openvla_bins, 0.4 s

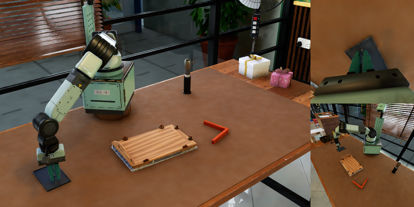R -379 274 1355, 2 89 45, -96 15 -25, 11. Camera 875, -2 -89 -45

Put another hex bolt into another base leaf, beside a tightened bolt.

128 135 130 128 130 129 30
